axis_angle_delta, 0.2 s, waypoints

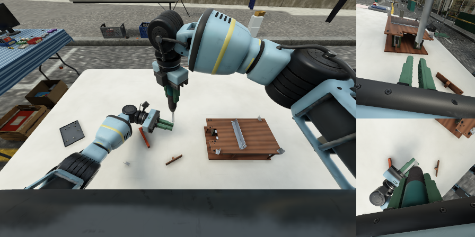R 510 22 292, 3 -3 -100, -71 -71 0, 32. L 509 37 100, -25 -96 -15, -97 26 0, 12. Base. Camera 156 0 610, 62 0 -78, 0 -100 0

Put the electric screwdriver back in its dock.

right position: 0.0 0.0 0.1; gripper: 0.0
left position: 0.0 0.0 0.0
base: 0.0 0.0 0.0
